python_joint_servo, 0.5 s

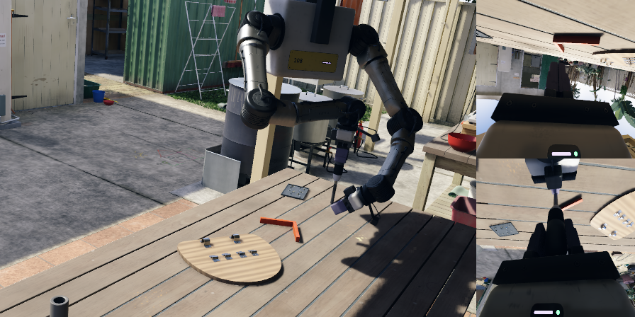R joints 53 18 -83 111 55 -97 40, 367 3 299, 0 0 -100, 75 -66 0, 31. L joints 44 16 -88 61 109 -67 -110, 381 15 114, -56 -51 -65, 68 -73 0, 0. Torso joints 570. Base. Camera 1803 -1072 801, -86 41 -30, 39 91 13
right.servo_j([0.917, 0.317, -1.446, 1.942, 0.955, -1.699, 0.692])
right.gripper.move(0.031)
left.servo_j([0.763, 0.285, -1.535, 1.064, 1.894, -1.163, -1.914])
left.gripper.move(0.000)
torso.move(0.570)
base.move(0.000, 0.000, 0.000)

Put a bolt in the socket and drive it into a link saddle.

right.servo_j([0.888, 0.313, -1.413, 1.940, 0.934, -1.725, 0.899])
right.gripper.move(0.000)
left.servo_j([0.763, 0.284, -1.534, 1.061, 1.894, -1.164, -1.916])
